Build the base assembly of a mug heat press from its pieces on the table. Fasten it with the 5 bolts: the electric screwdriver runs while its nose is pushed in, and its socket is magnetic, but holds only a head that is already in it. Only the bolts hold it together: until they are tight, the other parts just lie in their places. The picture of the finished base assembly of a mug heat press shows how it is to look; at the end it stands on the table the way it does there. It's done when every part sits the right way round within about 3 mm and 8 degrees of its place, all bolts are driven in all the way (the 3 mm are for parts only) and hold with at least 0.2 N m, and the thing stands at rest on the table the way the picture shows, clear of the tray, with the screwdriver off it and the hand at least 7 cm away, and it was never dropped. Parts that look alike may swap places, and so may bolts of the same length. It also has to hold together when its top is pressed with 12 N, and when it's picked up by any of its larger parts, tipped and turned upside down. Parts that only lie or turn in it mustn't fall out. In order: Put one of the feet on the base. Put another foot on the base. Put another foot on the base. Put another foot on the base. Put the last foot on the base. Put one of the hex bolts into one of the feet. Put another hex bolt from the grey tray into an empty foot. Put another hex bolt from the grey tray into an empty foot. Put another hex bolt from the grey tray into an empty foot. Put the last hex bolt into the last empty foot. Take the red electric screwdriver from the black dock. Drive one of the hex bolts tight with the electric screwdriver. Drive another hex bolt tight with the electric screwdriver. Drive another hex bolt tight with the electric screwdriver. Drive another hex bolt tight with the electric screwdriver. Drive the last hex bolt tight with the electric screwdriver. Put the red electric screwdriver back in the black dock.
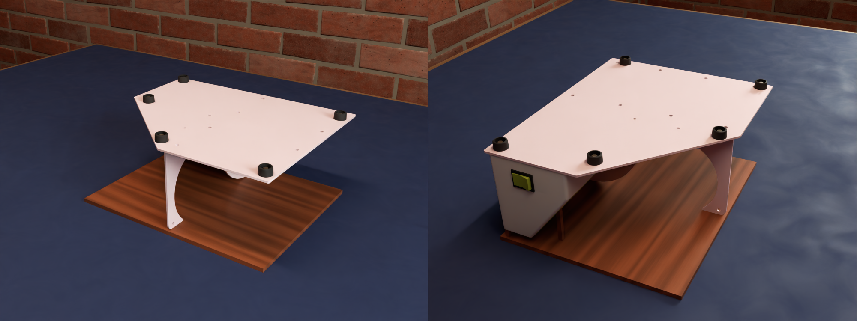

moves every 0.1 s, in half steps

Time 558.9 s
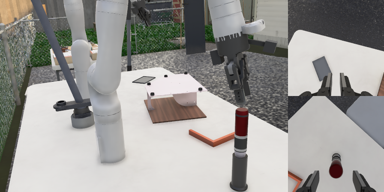C519 R560559418523596486452499412060e488453476 L506535686536590524555500417014e412450627

R500468500
R500482500
hold
R500498500
hold
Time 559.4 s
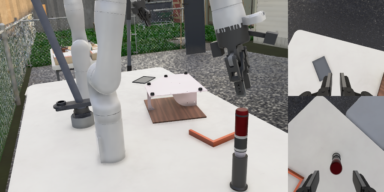C519 R560556418523596486452499412060e486452476 L506535686536590524555500417014e412450627

hold
hold
hold
hold
hold
